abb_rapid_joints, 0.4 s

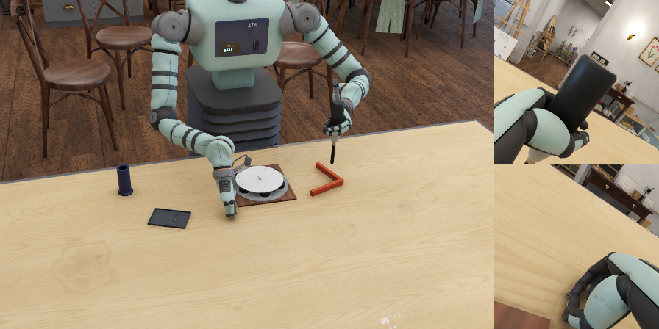R joints 30 17 -25 82 23 -75 79, 564 -151 -3, 7 20 -98, 94 -33 1, 0, tips 15 33 90, 16 44 92, 6 36 60. L joints 23 42 -21 112 43 -32 106, 544 137 244, 33 -93 -19, -94 -34 5, 0, tips 12 -37 102, 20 -49 103, 5 -42 103. Torso joints 265. Base. Camera 1899 -515 1050, -81 24 -53, 28 96 2
T_ROB_R: MoveAbsJ [30.1,16.9,-25.2,81.8,23.4,-75.1,78.8], vmax, fine, tool0;
T_ROB_R: g_MoveTo 0.0;
T_ROB_R: Set_thumb [14.7,32.8,90.2];
T_ROB_R: Set_index [15.8,43.6,91.9];
T_ROB_R: Set_middle [5.7,36.3,59.5];
T_ROB_L: MoveAbsJ [22.8,42.5,-21.3,112.4,43.3,-32.0,106.5], vmax, fine, tool0;
T_ROB_L: g_MoveTo 0.0;
T_ROB_L: Set_thumb [12.4,-36.9,102.3];
T_ROB_L: Set_index [19.7,-49.2,102.9];
T_ROB_L: Set_middle [4.5,-41.7,102.9];
Set_torso [264.8];
Set_base [0.0,0.0,0.0];

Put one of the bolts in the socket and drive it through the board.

T_ROB_R: MoveAbsJ [30.1,16.8,-25.1,81.7,23.2,-75.2,79.0], vmax, fine, tool0;
T_ROB_R: Set_thumb [14.6,34.1,89.6];
T_ROB_R: Set_index [15.8,41.0,90.9];
T_ROB_R: Set_middle [5.8,37.3,56.5];
T_ROB_L: MoveAbsJ [22.9,42.6,-21.3,112.5,43.3,-32.3,106.6], vmax, fine, tool0;
T_ROB_L: Set_thumb [12.7,-45.9,98.9];
T_ROB_L: Set_index [18.9,-46.1,102.2];
T_ROB_L: Set_middle [5.1,-37.8,101.0];
